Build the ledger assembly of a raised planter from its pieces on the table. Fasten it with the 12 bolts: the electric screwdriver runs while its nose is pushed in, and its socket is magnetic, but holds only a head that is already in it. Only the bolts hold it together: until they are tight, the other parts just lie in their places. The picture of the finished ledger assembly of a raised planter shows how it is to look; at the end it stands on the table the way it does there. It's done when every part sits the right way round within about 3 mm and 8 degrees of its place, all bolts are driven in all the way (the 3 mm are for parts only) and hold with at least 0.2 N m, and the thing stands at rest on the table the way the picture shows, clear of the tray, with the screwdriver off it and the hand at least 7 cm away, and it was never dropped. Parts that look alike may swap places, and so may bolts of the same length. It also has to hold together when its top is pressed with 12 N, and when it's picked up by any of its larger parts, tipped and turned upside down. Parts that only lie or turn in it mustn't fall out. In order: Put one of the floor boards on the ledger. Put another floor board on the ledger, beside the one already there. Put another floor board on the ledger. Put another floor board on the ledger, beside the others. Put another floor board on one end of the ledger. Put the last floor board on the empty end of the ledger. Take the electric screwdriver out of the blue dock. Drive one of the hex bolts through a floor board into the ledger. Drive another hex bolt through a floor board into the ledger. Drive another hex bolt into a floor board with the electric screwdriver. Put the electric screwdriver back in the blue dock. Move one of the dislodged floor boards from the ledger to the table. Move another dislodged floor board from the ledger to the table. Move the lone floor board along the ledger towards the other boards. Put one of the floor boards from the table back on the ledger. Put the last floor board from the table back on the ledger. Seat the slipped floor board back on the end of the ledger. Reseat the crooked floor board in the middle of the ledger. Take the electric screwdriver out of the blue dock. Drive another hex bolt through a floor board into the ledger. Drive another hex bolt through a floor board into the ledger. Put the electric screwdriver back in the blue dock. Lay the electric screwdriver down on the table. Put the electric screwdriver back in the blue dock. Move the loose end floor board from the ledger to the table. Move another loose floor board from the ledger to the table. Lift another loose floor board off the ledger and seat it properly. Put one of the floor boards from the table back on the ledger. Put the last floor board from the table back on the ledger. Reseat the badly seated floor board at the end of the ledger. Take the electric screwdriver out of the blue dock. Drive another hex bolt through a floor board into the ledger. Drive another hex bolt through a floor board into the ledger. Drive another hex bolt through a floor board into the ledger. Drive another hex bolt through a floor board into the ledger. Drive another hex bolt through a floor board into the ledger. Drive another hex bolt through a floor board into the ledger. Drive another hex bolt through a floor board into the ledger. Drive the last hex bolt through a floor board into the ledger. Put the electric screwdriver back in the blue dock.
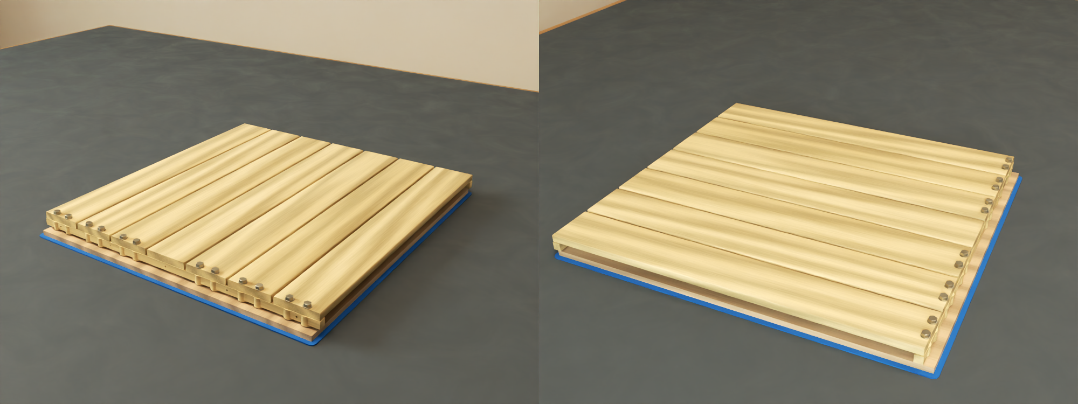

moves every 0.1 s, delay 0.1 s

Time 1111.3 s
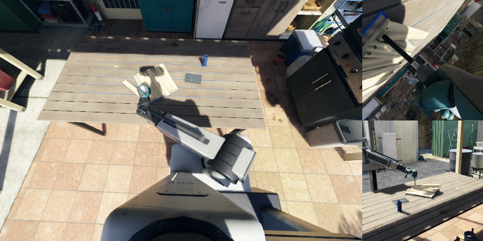C568 R442680394549502587414513549000t536563603i519531573m506529574r492525571l480528572e459660324

R501500500
Rr499503483
hold
hold
hold
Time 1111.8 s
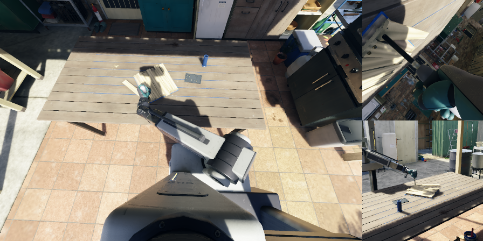C568 R442680394549503587414513549000t536563603i519531573m506529574r491525571l480528572e460660324

hold
hold
hold
hold
hold
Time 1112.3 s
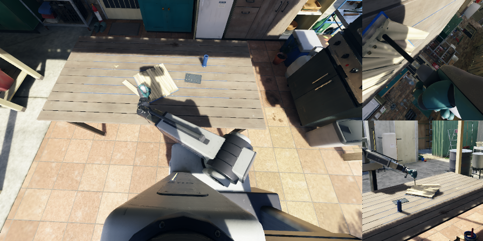C568 R442680394549502587413512549000t536563603i519531573m506529574r491525571l480528572e460660324

Rr500503483
R500500499
hold
Rl503498476
hold
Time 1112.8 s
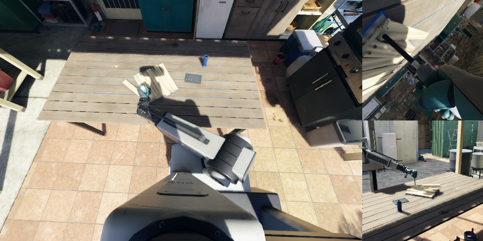C568 R442680394549503587414513549000t536563603i519531573m506529574r492525571l480528572e460660324

Ri501499493
hold
hold
hold
hold
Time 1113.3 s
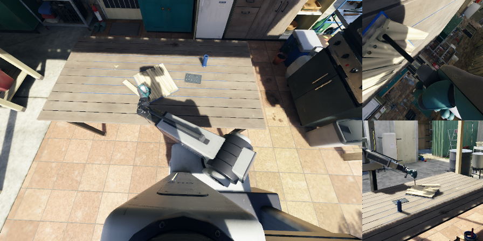C568 R442680394549502587413513548000t536563603i519531573m506529574r492525571l480528572e460660324

hold
hold
hold
hold
hold
